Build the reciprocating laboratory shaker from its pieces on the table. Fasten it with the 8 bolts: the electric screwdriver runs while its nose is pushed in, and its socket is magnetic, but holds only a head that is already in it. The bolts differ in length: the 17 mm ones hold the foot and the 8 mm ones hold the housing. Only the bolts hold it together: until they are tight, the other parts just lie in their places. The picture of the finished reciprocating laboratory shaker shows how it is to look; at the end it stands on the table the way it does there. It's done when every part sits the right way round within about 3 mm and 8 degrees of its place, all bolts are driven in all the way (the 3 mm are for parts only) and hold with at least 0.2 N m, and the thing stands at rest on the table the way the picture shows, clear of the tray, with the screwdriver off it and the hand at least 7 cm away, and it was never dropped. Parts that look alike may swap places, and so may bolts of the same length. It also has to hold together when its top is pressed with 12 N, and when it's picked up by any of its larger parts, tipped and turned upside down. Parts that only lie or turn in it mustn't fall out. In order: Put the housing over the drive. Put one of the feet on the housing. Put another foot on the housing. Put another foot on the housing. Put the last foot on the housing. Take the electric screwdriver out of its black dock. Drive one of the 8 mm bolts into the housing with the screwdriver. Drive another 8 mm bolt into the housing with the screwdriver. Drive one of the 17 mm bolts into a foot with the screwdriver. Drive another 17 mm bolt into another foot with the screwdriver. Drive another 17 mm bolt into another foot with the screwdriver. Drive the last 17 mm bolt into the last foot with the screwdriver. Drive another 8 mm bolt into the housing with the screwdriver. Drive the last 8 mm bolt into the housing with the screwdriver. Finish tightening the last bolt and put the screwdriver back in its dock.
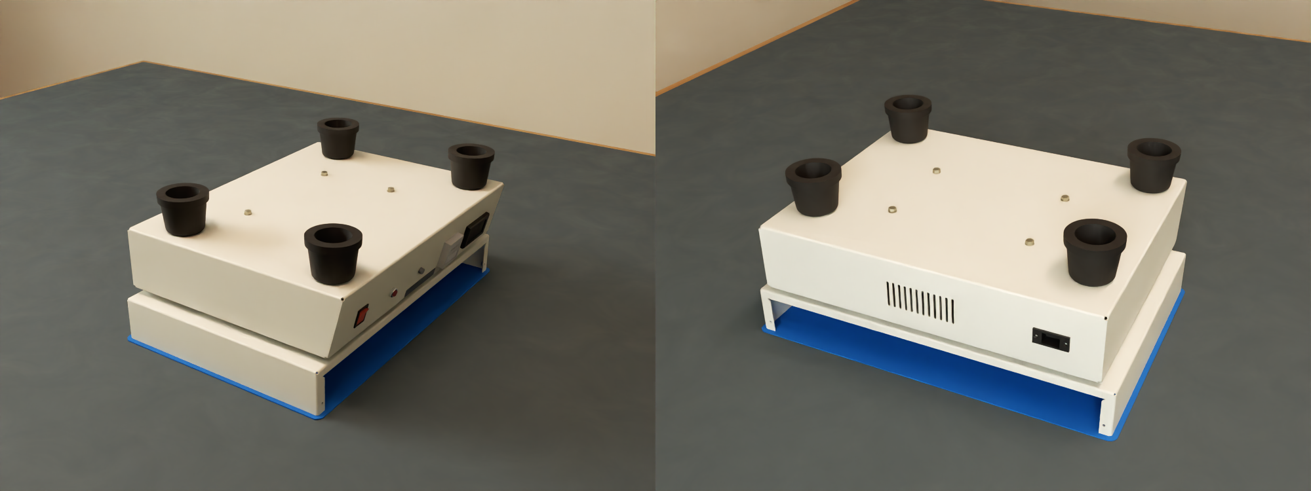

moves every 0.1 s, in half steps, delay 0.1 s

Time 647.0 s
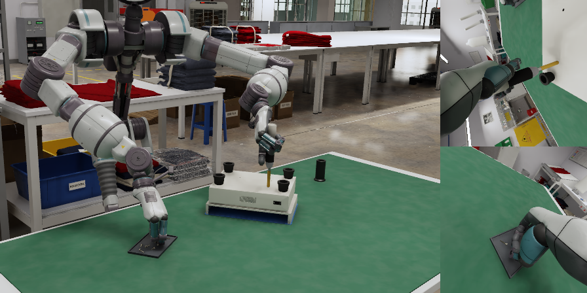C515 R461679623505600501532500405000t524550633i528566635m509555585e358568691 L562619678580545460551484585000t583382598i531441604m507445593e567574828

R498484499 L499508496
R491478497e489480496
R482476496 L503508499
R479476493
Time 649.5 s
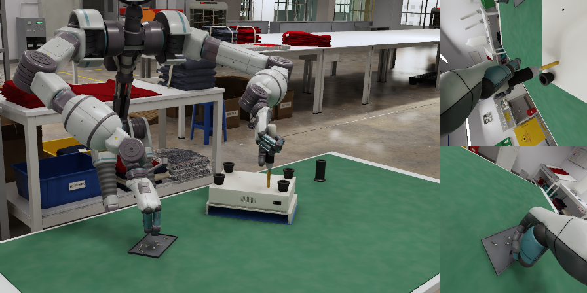C515 R456672621505600501532500405000t524550633i528566635m509555585e353563690 L562620678580545460551484585000t583382598i531444603m507446593e566574828

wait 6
L500510500
hold
hold
hold
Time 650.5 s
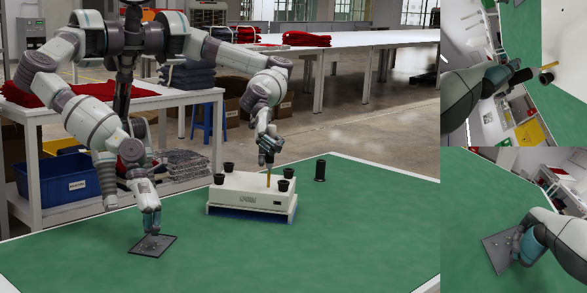C515 R456672621505600501532500405000t524550633i528566635m509555585e353563690 L562620678580545460551484584000t583382598i531444603m507446593e566574828

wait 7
L500506500
L500502500
L500498500500500500500
L498498499
L498498499
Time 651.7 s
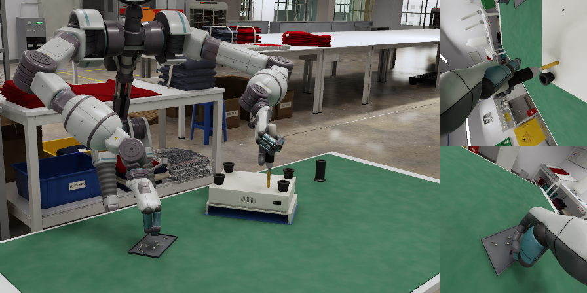C515 R456672621505600501532500405000t524550633i528566635m509555585e353563690 L562619678580545460551484584000t583382598i531444603m507446593e567574828

hold
hold
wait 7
L499500502499498502500
hold
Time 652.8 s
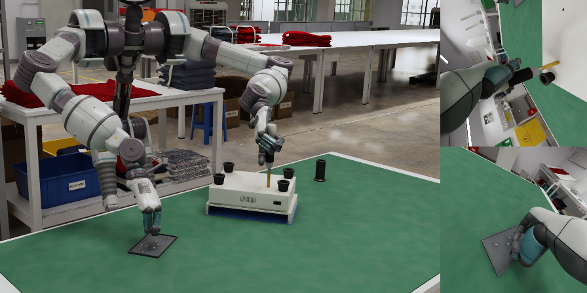C515 R456672621505600501532500405000t524550633i528566635m509555585e353563690 L562619678580544460551484585000t583382598i531444603m507446593e566574828

hold
hold
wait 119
L499500497
L497500497
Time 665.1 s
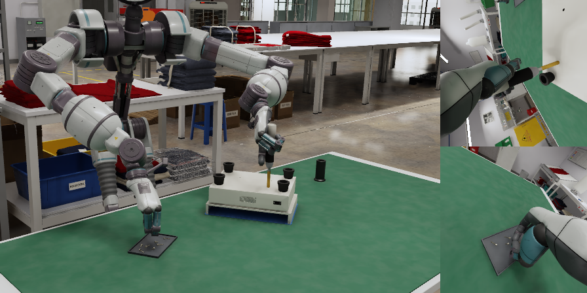C515 R456672621505600501532500405000t524550633i528566635m509555585e353563690 L562619678580544460551484585000t583382598i531444603m507446593e566574828

L497500497
L497498497
L497500497
L499504497500500500500
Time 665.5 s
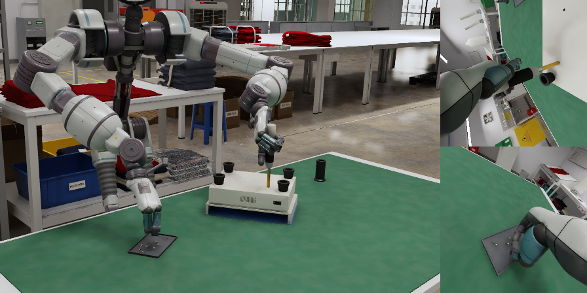C515 R456672621505600501532500405000t524550633i528566635m509555585e353563690 L562619677580544460551484585000t584382598i531444603m507446593e566574827

L498508499
L500512500498498499500
hold
hold
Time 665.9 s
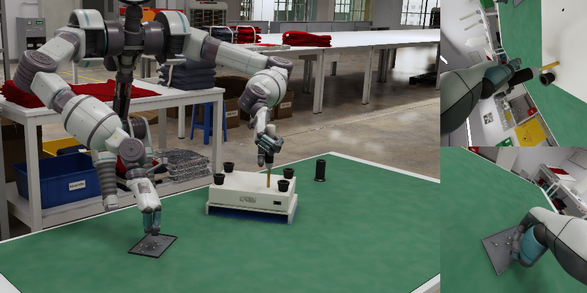C515 R456672621505600501532500405000t524550633i528566635m509555585e353563690 L562620678581544461550483585000t583382598i531445603m507447592e566575827

Li500501494
L501508498m501498494
hold
L502508501
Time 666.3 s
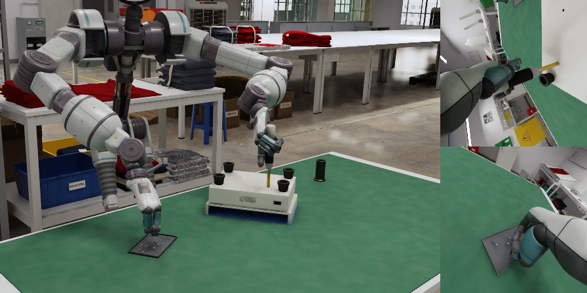C515 R456672621505600501532500405000t524550633i528566635m509555585e353563690 L561620677581544461551483585000t583382598i531445603m507446592e566575827

L502508501498500499500
L503508499
hold
L501506498
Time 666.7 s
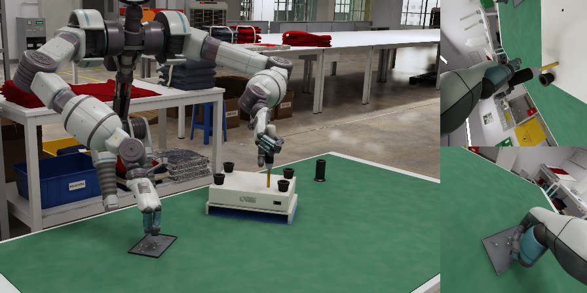C515 R456672621505600501532500405000t524550633i528566635m509555585e353563690 L562620677580544460551484584000t583382598i531445603m507447592e566575827

L500502500
L500498500
L500496500
L501496498499498502500
